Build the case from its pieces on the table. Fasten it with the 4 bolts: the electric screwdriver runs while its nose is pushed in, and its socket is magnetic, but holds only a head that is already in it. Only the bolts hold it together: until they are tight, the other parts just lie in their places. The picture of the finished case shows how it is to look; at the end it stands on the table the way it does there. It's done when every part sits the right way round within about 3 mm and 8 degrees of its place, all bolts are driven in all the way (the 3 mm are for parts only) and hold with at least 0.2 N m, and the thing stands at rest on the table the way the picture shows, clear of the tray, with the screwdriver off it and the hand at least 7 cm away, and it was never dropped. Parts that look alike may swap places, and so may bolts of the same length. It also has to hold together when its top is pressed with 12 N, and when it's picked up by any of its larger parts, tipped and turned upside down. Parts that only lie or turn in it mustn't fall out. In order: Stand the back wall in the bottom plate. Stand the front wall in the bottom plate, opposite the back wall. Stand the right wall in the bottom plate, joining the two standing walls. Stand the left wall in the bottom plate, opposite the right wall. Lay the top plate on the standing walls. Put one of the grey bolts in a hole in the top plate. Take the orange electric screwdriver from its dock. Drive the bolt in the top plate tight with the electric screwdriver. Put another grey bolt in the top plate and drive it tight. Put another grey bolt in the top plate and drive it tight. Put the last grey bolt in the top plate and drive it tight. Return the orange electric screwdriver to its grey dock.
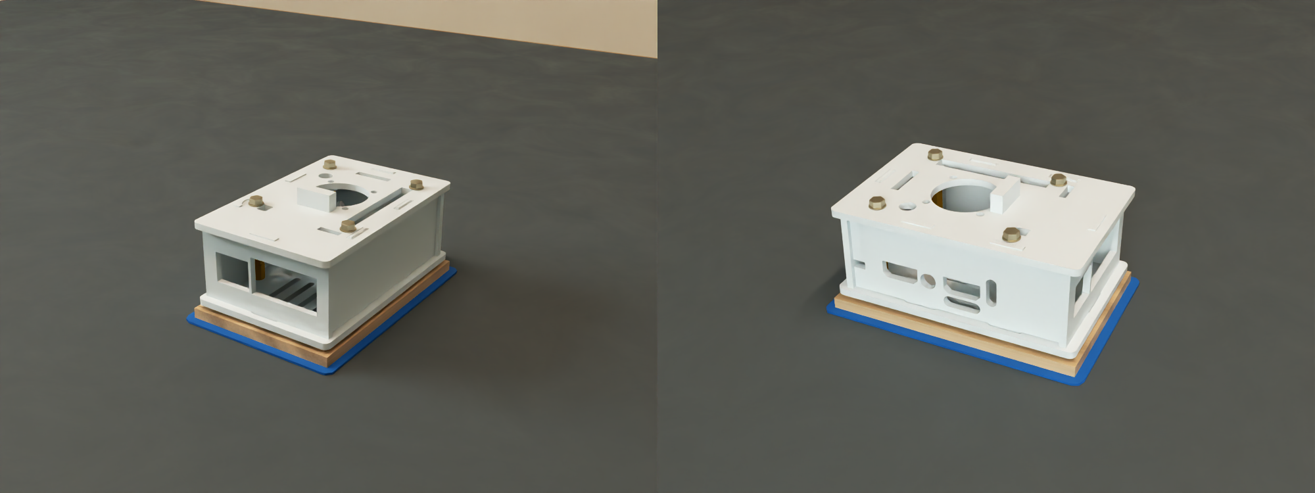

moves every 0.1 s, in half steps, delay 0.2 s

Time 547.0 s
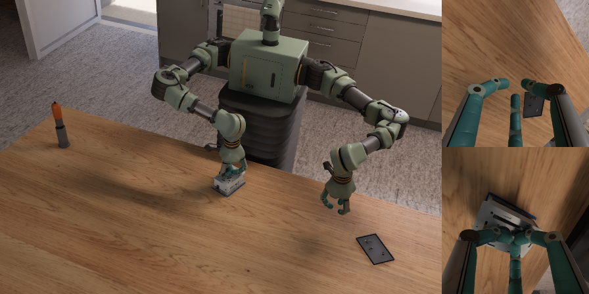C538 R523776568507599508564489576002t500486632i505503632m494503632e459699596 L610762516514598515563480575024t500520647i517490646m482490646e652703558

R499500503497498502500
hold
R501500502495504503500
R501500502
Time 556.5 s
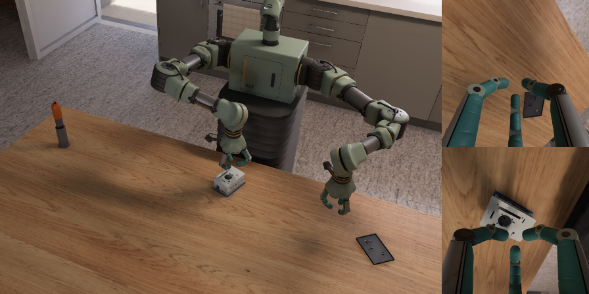C538 R523766568504600505564494576026t500479632i518510632m482510632e460691597 L610762516514598515563480575041t500529650i525486650m476486650e652703558

Lt500527494
Lt500514496
Lm495497498
Lt500503499
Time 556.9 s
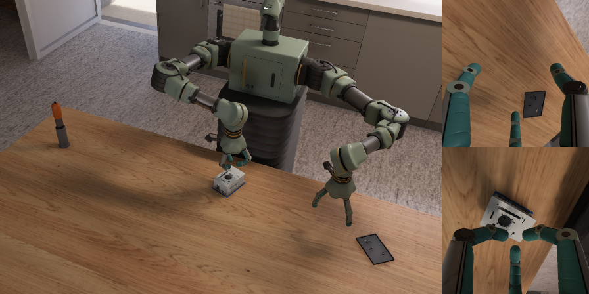C538 R523766568504600505564494576026t500479632i518510632m482510632e460691597 L610762516514598515563480575137t500577648i567462648m434462648e652703558

hold
R499490503 Lt500499500
R499482503
R499478503
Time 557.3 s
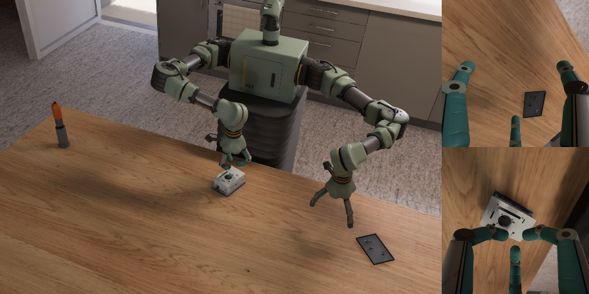C538 R523766568504600505564494576026t500479632i518510632m482510632e460691597 L610762516514598515563480575142t500584646i571459647m429459647e652703558

R499480503
R499486503
R499490503
hold
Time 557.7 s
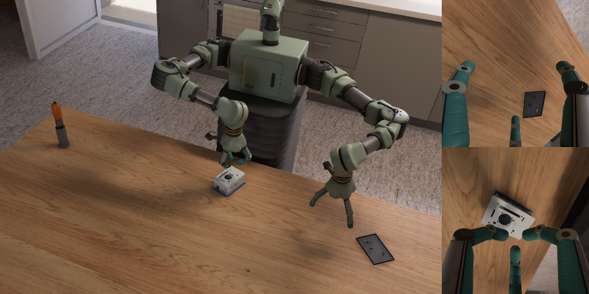C538 R523763568504600505564494576026t500479632i518510632m482510632e460689597 L610762516514598515563480575142t500582647i571459647m429459647e652703558

hold
hold
hold
hold
B500503500
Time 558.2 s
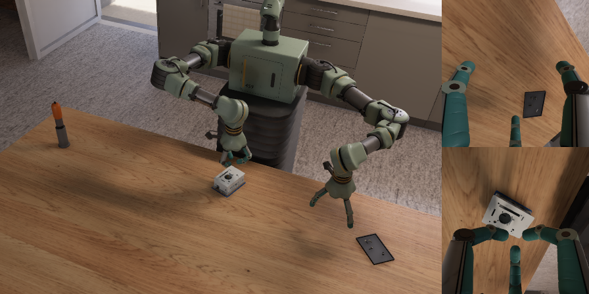C538 R523762568504600505564494576026t500479632i518510632m482510632e460689597 L610762516514598515563480575142t500582647i571459647m429459647e652703558

B498512500
B496527500
B495540500
B494545500
B494542500
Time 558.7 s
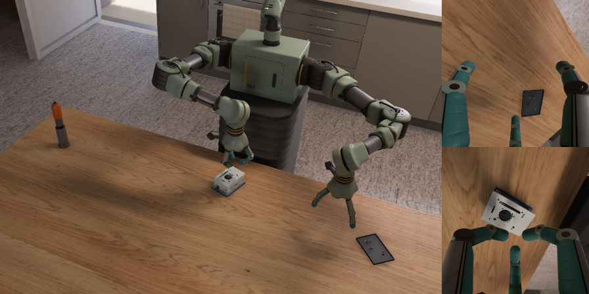C538 R528762566505600505564493576026t500479632i518510632m482510632e469689595 L616762515514598515563479575142t500582647i571459647m429459647e661703556

B496531500
hold
hold
hold
